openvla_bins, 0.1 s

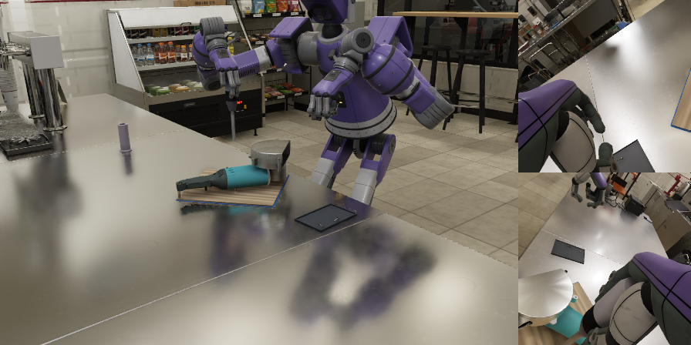R -86 -248 1498, 7 94 33, 33 29 -90, 29, tips 15 22 124, 24 66 125, 7 66 126, -10 43 56. L 172 -137 1275, 2 94 35, 76 -24 60, 7, tips 18 -32 106, 18 -63 108, 6 -44 74, -10 -40 66. Base. Camera 572, -2 -94 -34

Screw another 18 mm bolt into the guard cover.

128 128 128 128 128 128 38 128 128 128 128 128 128 128 128 128 128 128 128 128 128 128 128 128 128 18 128 128 128 128 128 128 128 128 128 128 128 128 128 128 128
